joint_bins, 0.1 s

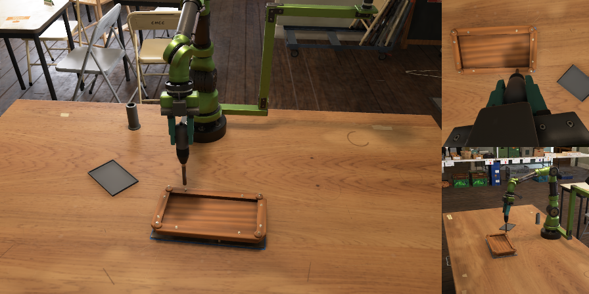R joints 10 0 5 110 -15 67 -30, 378 -19 237, 24 2 -97, 11 -99 0, 34. Camera 1166 121 830, -79 -4 -61, -6 100 1

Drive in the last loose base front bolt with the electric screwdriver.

128 128 128 128 128 128 128 67
